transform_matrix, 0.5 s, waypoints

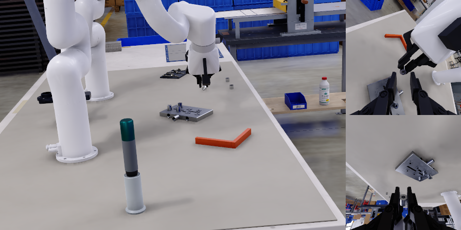R 472 -99 149, -1 50 -87, -100 0 1, 15. L 474 -31 167, 0 -87 -50, -71 -35 61, 28. Camera 347 -1870 588, 1 95 -30, 100 -3 -7
right matrix: -0.008 -1.000 -0.006 0.472 -0.865 0.004 0.501 -0.099 -0.501 0.009 -0.865 0.149; gripper: 0.015
left matrix: 0.706 -0.709 -0.003 0.474 -0.354 -0.349 -0.868 -0.031 0.614 0.613 -0.497 0.167; gripper: 0.028

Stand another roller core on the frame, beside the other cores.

right matrix: -0.008 -1.000 -0.005 0.473 -0.864 0.004 0.503 -0.100 -0.503 0.008 -0.864 0.149; gripper: 0.000
left matrix: 0.706 -0.709 -0.003 0.474 -0.354 -0.349 -0.868 -0.051 0.614 0.613 -0.497 0.155
